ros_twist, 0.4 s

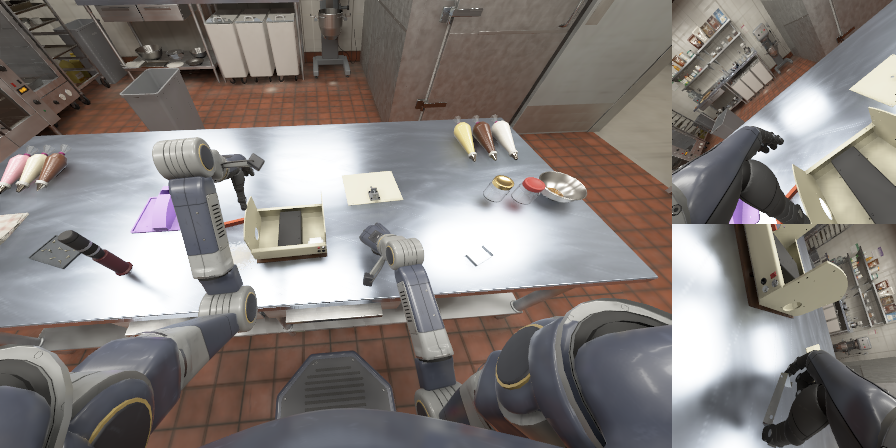R 474 -163 33, 26 -33 -91, 79 62 0, 50, tips 15 2 125, 15 89 126, 6 45 63, -10 41 56, -22 41 51. L 562 204 240, 9 0 -100, -100 1 -9, 96, tips 15 12 123, 21 -106 124, 4 -106 125, -13 -107 122, -28 -104 102. Base. Camera 106 -5 672, 59 -4 -80, -7 -100 0

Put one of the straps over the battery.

right_twist: {linear: {x: 0.005, y: -0.006, z: 0.030}, angular: {x: 1.11, y: 0.87, z: 0.01}}
right_gripper: {position: 0.035}
right_thumb: {thumb_x: 0.000, thumb_y: 0.000, thumb_z: 0.000}
right_index: {index_x: 0.000, index_y: 0.000, index_z: 0.000}
right_middle: {middle_x: 0.000, middle_y: 0.000, middle_z: 0.000}
right_ring: {ring_x: 0.001, ring_y: 0.004, ring_z: -0.002}
right_little: {little_x: 0.000, little_y: 0.000, little_z: 0.000}
left_twist: {linear: {x: 0.000, y: -0.001, z: 0.000}, angular: {x: 0.00, y: 0.00, z: 0.00}}
left_gripper: {position: 0.096}
left_thumb: {thumb_x: 0.000, thumb_y: 0.000, thumb_z: 0.000}
left_index: {index_x: 0.000, index_y: 0.000, index_z: 0.000}
left_middle: {middle_x: 0.000, middle_y: 0.000, middle_z: 0.000}
left_ring: {ring_x: 0.000, ring_y: 0.000, ring_z: 0.000}
left_little: {little_x: 0.000, little_y: 0.000, little_z: 0.000}
cmd_vel: {linear: {x: 0.000, y: 0.000}, angular: {z: 0.000}}
